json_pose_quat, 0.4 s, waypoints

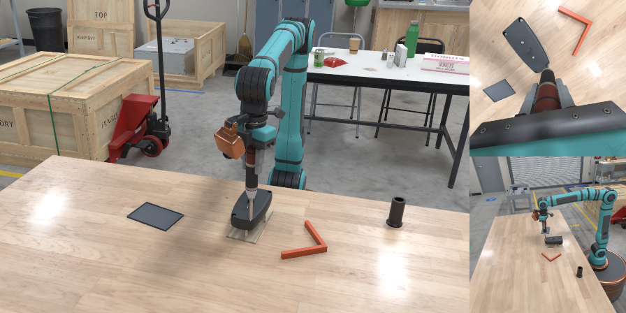R 626 -27 240, 0 0 -100, 44 90 0, 33. Camera 1648 191 787, -87 -23 -44, -26 97 1
{"arm": {"position": [0.626, -0.027, 0.240], "rotation": [0.001, 0.227, 0.974, -0.001], "gripper": 0.033}}

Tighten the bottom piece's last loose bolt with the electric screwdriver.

{"arm": {"position": [0.626, -0.030, 0.239], "gripper": 0.000}}
